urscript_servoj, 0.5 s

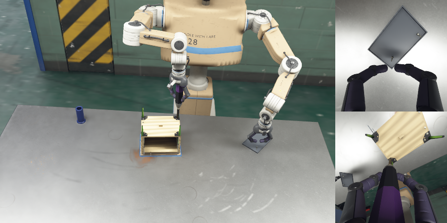R joints 103 13 -95 103 -83 15 -57, 343 -110 283, -6 3 -100, -55 -84 1, 26, tips 0 -25 145, 0 17 146. L joints 68 30 -94 63 -74 -6 36, 391 309 52, -14 0 -99, -6 100 0, 13, tips 0 15 130, 0 -14 130. Torso joints 583. Base. Camera 1726 -138 1416, -75 -1 -66, -4 100 3
servoj([1.8046, 0.2286, -1.6592, 1.7897, -1.4513, 0.2658, -0.9971]) # right
rq_move(202) # right
set_thumb([0.000, -0.025, 0.145]) # right
set_index([0.000, 0.017, 0.146]) # right
servoj([1.1935, 0.5180, -1.6367, 1.0965, -1.2991, -0.1027, 0.6321]) # left
rq_move(230) # left
set_thumb([0.000, 0.015, 0.130]) # left
set_index([0.000, -0.014, 0.130]) # left
set_torso([0.583])
set_base([0.000, 0.000, 0.0000])

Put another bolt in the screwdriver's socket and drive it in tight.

servoj([1.7976, 0.2300, -1.6634, 1.7923, -1.4479, 0.2585, -0.9968]) # right
rq_move(233) # right
set_thumb([0.000, 0.001, 0.135]) # right
set_index([0.000, -0.021, 0.123]) # right
servoj([1.1940, 0.5173, -1.6369, 1.0952, -1.2995, -0.1020, 0.6317]) # left
